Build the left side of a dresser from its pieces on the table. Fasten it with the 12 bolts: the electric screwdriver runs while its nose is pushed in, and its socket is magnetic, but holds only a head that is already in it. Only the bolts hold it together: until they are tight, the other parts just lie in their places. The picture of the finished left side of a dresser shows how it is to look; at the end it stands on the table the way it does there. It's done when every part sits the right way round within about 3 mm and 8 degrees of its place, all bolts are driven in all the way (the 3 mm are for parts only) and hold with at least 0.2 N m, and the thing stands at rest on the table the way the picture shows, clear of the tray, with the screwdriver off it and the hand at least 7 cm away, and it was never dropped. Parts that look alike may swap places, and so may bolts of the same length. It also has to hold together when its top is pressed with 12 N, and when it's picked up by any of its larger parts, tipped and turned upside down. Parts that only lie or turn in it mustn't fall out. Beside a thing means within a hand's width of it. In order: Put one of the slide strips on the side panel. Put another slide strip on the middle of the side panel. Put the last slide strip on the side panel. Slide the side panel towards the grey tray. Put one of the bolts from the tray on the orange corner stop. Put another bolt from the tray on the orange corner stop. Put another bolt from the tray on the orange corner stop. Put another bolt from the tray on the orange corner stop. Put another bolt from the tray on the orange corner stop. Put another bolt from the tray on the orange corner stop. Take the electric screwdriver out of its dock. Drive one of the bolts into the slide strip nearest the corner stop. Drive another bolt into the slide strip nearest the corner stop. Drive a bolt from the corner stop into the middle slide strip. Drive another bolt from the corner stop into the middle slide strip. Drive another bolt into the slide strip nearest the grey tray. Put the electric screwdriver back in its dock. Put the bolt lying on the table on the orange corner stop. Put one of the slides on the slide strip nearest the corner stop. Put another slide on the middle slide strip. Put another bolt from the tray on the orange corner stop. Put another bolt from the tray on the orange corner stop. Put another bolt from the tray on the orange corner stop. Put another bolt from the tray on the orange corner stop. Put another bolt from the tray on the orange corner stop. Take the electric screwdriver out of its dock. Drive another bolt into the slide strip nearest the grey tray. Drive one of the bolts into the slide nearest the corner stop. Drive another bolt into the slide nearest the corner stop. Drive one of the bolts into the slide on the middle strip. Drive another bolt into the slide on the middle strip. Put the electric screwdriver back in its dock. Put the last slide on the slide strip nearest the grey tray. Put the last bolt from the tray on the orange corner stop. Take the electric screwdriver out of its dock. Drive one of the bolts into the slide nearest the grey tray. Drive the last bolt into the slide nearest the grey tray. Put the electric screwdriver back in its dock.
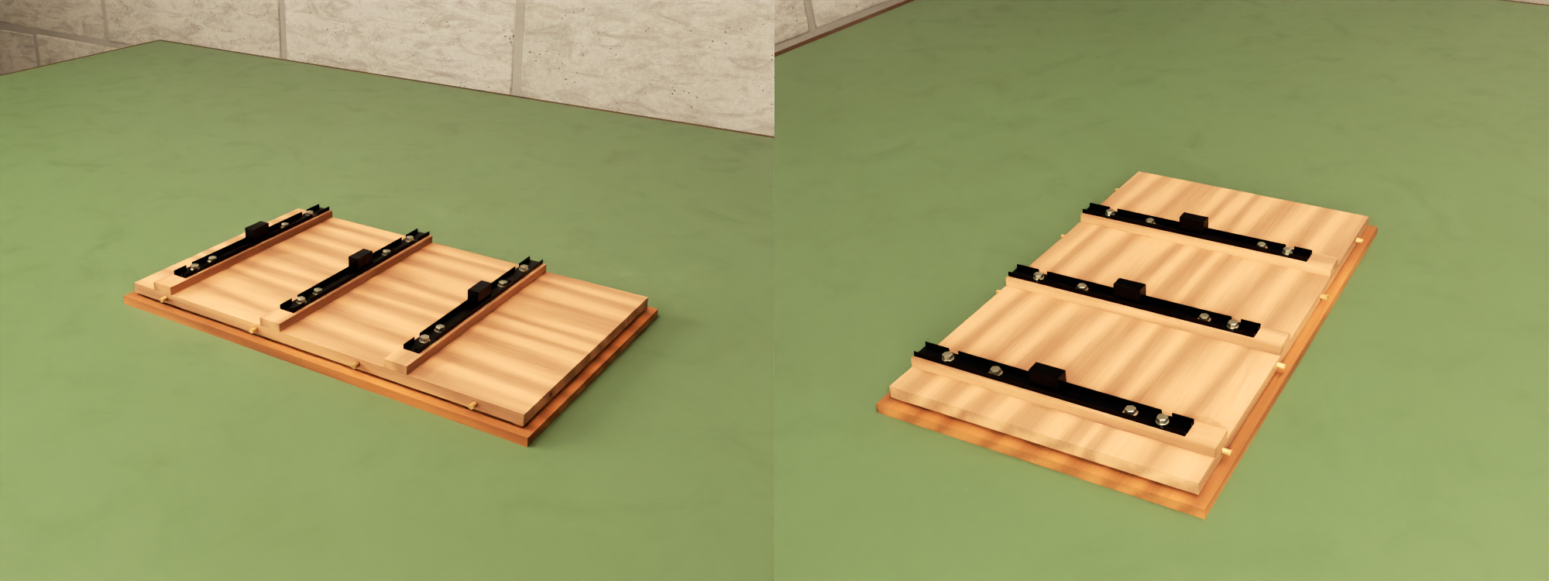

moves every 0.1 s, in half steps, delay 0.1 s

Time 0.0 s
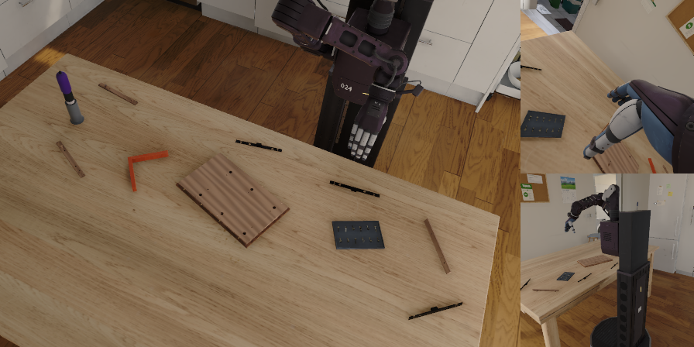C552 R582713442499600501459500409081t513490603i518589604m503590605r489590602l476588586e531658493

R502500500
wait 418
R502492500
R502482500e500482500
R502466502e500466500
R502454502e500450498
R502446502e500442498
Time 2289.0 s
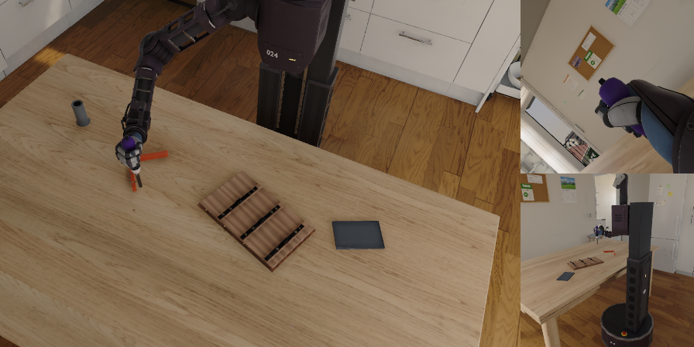C552 R443733435569485429427483434000t529550589i516530566m504530565r492525562l482524558e434731549

Rm500507477 B498543574
B498540569
Rt499511493 B498536561
B498530552
B499525542
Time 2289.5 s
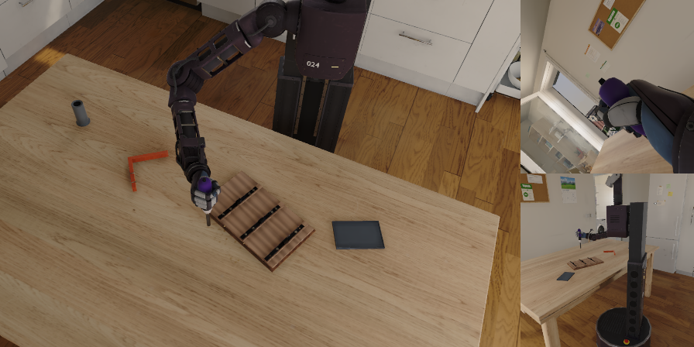C552 R496733409584485448446483418000t529550589i516530566m504530565r492525562l482524558e459731515

Rt498513492 B500519532
B500512520
B500505509
R500498504500500502500t498511493
Rm501507477
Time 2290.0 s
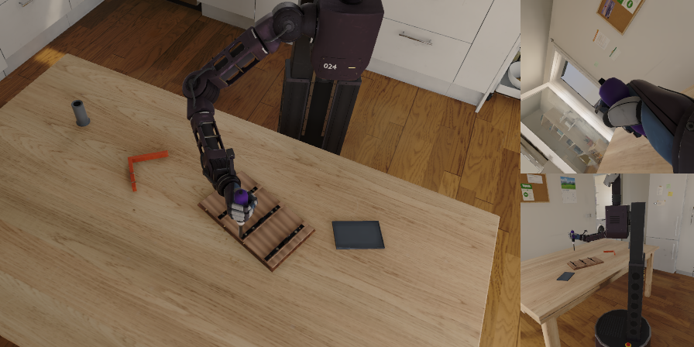C552 R514733403588485455453483413000t529550589i516530566m504530565r492525562l482524558e471731504

hold
R506496500t499511493
hold
hold
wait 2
Rm500507477
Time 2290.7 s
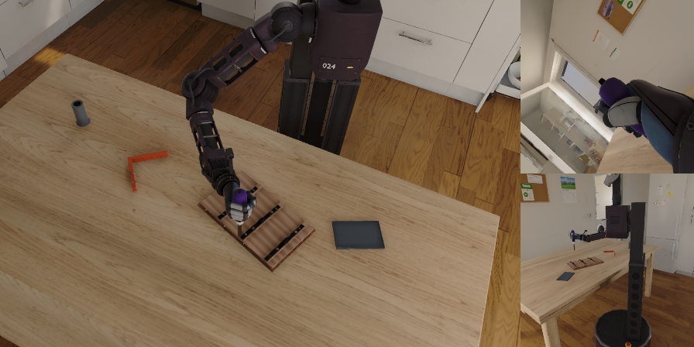C552 R514733403588485455453482413000t529551588i516530566m505530565r492525562l482524558e471731504

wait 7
R501500508500500504500
R498504520499498510500m499507477
R493512538498496520500
R490520555498494528500
R483528571495492536500
R478534583495490542500
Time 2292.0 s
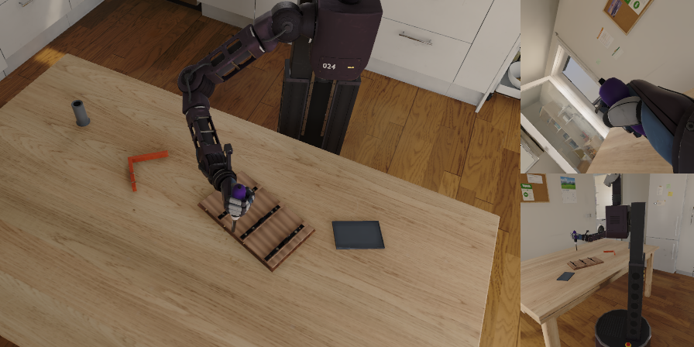C552 R512736409590494457457477413000t529551588i516530566m504529565r492525562l482524558e468728509

R473540588495488546500t498511494
R471546590497488546500m500507477
R471550588495488544500
R469552586495488542500
R470552582495488542500t499511493
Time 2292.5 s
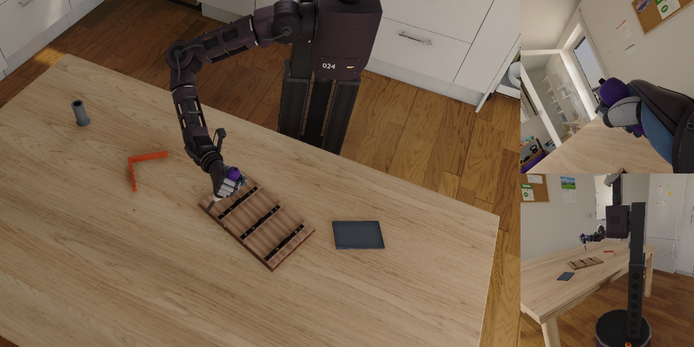C552 R506747430590524464475462411000t529550589i516530566m504529565r492525562l482524558e459715521

R468554580497490540500
R466556578497490540500m501508477
R464558578495490540500
R460558577495490538500
R456558575497492538500
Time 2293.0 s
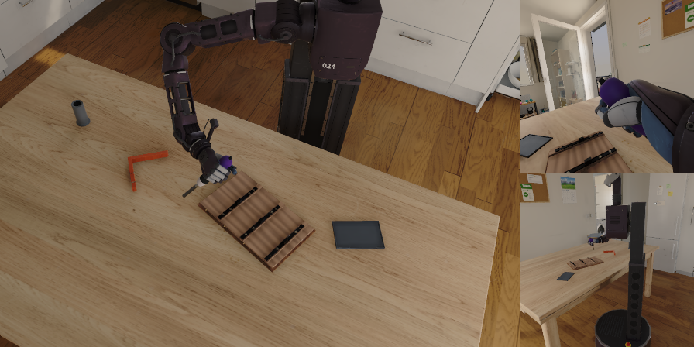C552 R497761449580551469496453412000t529550588i516530565m505529565r493525562l482524558e455704526

R455556571497492536500
R453556569497492536500i501508477
R453558569497490536500m500508477
R451556566497492536500
R449556566497492534500
